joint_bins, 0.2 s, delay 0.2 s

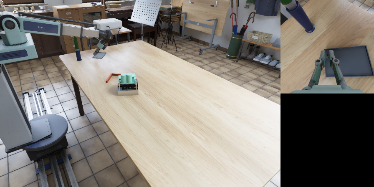R joints -5 75 133 133 24 -106 -132, 628 138 803, -53 35 -78, 65 75 -11, 11. Torso joints 680. Base. Camera 147 -1488 1428, 43 71 -55, 86 -52 1

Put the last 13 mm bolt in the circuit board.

139 132 119 119 116 139 126 21 128 128 128 128
